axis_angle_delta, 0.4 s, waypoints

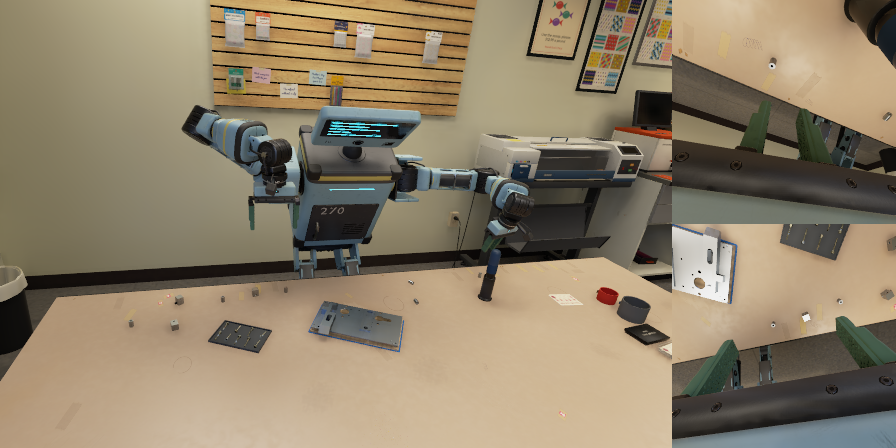R 415 -311 291, 0 0 -100, 0 -100 0, 110. L 361 484 148, -35 -9 -93, 25 -97 0, 30. Base. Camera 1453 -442 731, -88 27 -38, 26 96 7

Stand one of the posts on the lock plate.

right position: 0.0 0.0 0.0
left position: -2.6 2.0 -8.9; rotation: -0.13 0.81 0.58 0.9
